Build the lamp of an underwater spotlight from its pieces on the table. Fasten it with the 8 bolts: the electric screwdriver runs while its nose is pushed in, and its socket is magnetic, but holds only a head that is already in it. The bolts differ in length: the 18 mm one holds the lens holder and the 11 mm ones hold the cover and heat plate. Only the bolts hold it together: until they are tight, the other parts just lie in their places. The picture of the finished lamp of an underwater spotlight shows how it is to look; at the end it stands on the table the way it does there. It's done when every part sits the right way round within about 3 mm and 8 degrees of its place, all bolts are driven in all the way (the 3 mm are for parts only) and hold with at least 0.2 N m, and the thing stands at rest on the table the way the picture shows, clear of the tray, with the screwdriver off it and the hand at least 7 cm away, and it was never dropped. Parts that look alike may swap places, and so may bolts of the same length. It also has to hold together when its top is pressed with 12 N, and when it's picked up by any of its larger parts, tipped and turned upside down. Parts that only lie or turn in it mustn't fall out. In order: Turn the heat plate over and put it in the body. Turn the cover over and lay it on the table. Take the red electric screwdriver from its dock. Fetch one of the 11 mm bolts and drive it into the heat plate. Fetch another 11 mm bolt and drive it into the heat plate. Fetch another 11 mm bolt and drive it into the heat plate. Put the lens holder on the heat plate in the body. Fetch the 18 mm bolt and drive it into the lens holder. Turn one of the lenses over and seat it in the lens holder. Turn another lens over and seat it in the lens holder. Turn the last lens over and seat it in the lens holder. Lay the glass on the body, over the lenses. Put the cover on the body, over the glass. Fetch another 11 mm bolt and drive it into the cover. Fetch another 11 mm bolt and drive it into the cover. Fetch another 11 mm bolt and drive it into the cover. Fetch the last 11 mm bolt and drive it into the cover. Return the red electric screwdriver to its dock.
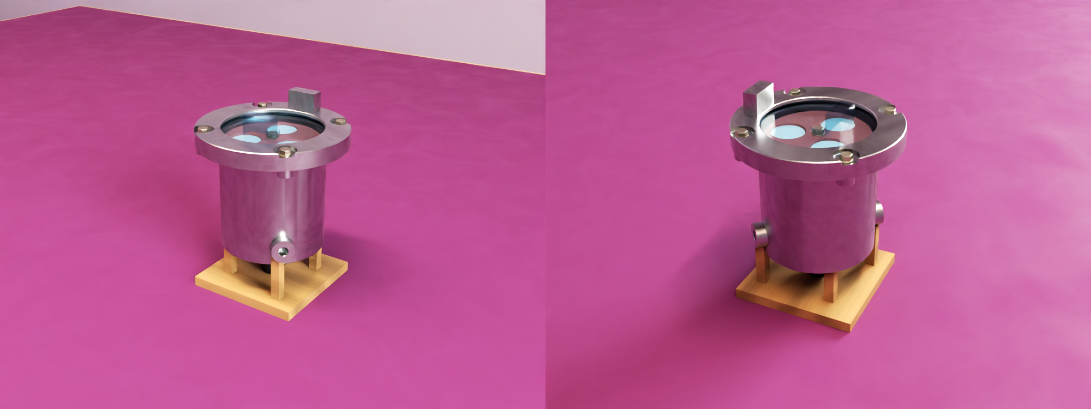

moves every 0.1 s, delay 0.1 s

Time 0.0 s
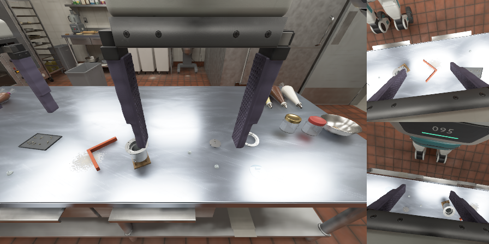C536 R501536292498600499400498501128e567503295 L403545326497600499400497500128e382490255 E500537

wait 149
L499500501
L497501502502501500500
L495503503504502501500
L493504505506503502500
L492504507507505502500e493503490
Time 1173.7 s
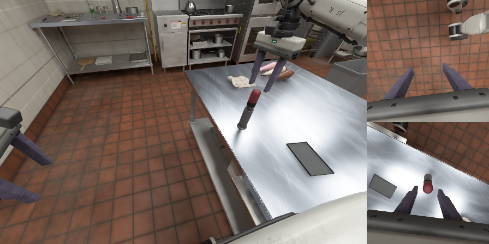C544 R571571374498600501449498586058e602522309 L407589292502600498532498405086e367541231 E481545

E401500
E376500
E363500
E362500
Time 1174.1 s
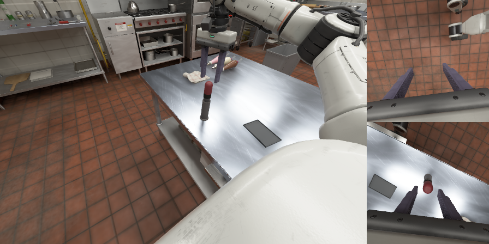C544 R515571392498600500421498561058e567522342 L392589255502600499564498424086e377541183 E460545

E375500
E400500
E434500
hold
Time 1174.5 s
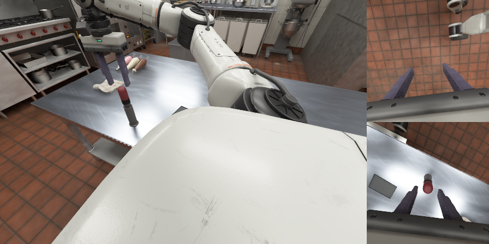C544 R428571377498600499401498510058e499522363 L397589196502600500595498470086e422541127 E428545

hold
hold
hold
hold
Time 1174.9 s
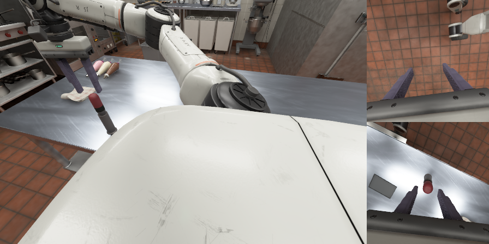C544 R412571368498600499400498498058e484522362 L402589184502600500598498481086e435541119 E421545

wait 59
R500500500500502500500
R500499500500505499500
R500499500500511498500
R501498500500517497500e494494496
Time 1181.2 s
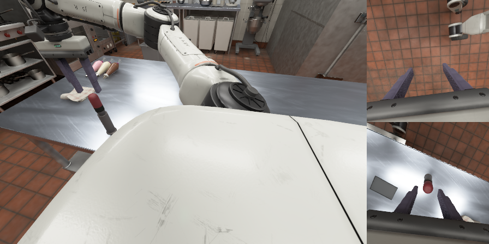C544 R412571368499600499400499504058e483522362 L402589184502600500598498481086e435541119 E421545

R502498500500522495500
R502497500500525495500
R502497500501526495500
R502497500501524495500
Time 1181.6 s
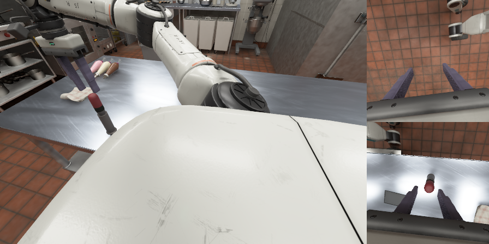C544 R413569367506600498408506538058e480519360 L402588184502600500598498481086e435541119 E421545

R501497499501520496500
R500498499501514497500
R500499500501508498500
hold
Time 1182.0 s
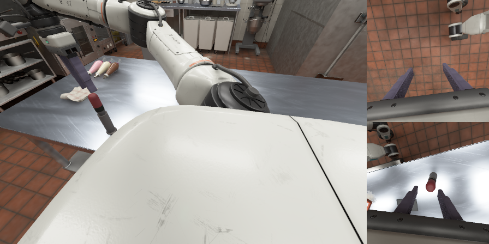C544 R413568367511599497422510561058e476518357 L402588184502600500598498481086e435541119 E421545

hold
R500500500500500500500
hold
hold
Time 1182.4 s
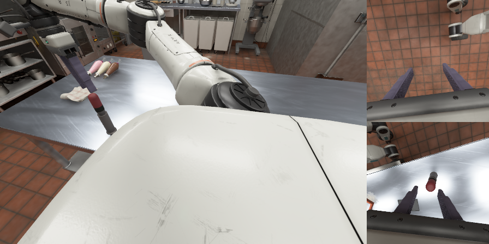C544 R413568367511599497423511563058e475518357 L402588184502600500598498481086e435541119 E421545

hold
hold
hold
hold
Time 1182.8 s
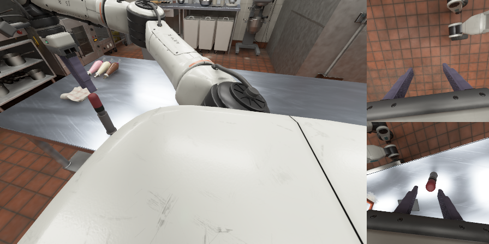C544 R413568367511599497423511563058e475518357 L402588184502600500598498481086e435541119 E421545

done
